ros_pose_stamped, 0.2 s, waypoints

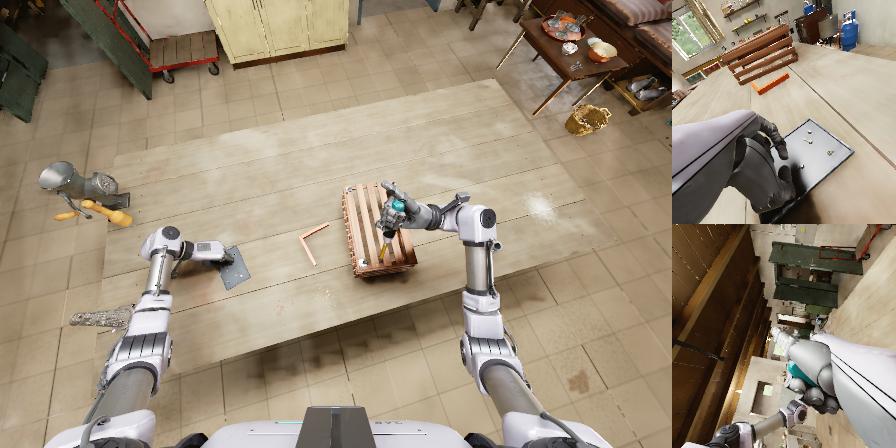R 391 -102 428, -62 64 46, 66 74 -14, 0, tips 69 94 79, 21 32 68, 5 29 61, -10 28 59, -27 39 71. L 378 420 23, -20 -7 -98, -34 94 0, 0, tips 16 -35 109, 22 -58 110, 5 -44 74, -11 -40 66, -27 -37 59. Base. Head 0 69. Camera 216 0 869, 36 0 -93, 0 -100 0
right_pose: {position: {x: 0.3914, y: -0.1024, z: 0.4281}, orientation: {x: -0.239, y: -0.459, z: -0.268, w: 0.813}}
right_gripper: {position: 0.0000}
right_thumb: {thumb_x: 0.0689, thumb_y: 0.0936, thumb_z: 0.0795}
right_index: {index_x: 0.0206, index_y: 0.0319, index_z: 0.0681}
right_middle: {middle_x: 0.0050, middle_y: 0.0288, middle_z: 0.0613}
right_ring: {ring_x: -0.0103, ring_y: 0.0276, ring_z: 0.0588}
right_little: {little_x: -0.0271, little_y: 0.0387, little_z: 0.0707}
left_pose: {position: {x: 0.3781, y: 0.4205, z: 0.0234}, orientation: {x: 0.171, y: -0.979, z: 0.017, w: 0.105}}
left_gripper: {position: 0.0003}
left_thumb: {thumb_x: 0.0157, thumb_y: -0.0353, thumb_z: 0.1088}
left_index: {index_x: 0.0218, index_y: -0.0575, index_z: 0.1097}
left_middle: {middle_x: 0.0050, middle_y: -0.0435, middle_z: 0.0742}
left_ring: {ring_x: -0.0113, ring_y: -0.0400, ring_z: 0.0656}
left_little: {little_x: -0.0270, little_y: -0.0372, little_z: 0.0592}
base: {forward: 0.0000, left: 0.0000, turn_left: 0.000}
head: {pan: -0.001, tilt: 1.202}

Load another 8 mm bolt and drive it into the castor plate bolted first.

right_pose: {position: {x: 0.3914, y: -0.1022, z: 0.4285}, orientation: {x: -0.241, y: -0.460, z: -0.268, w: 0.812}}
right_gripper: {position: 0.0004}
right_thumb: {thumb_x: 0.0642, thumb_y: 0.0951, thumb_z: 0.0796}
right_index: {index_x: 0.0206, index_y: 0.0340, index_z: 0.0640}
right_middle: {middle_x: 0.0050, middle_y: 0.0328, middle_z: 0.0583}
right_ring: {ring_x: -0.0103, ring_y: 0.0304, ring_z: 0.0544}
right_little: {little_x: -0.0271, little_y: 0.0392, little_z: 0.0677}
left_pose: {position: {x: 0.3780, y: 0.4204, z: 0.0236}, orientation: {x: 0.172, y: -0.979, z: 0.016, w: 0.105}}
left_gripper: {position: 0.0002}
left_index: {index_x: 0.0222, index_y: -0.0583, index_z: 0.1099}
left_middle: {middle_x: 0.0050, middle_y: -0.0435, middle_z: 0.0743}
left_ring: {ring_x: -0.0115, ring_y: -0.0400, ring_z: 0.0654}
left_little: {little_x: -0.0273, little_y: -0.0375, little_z: 0.0589}
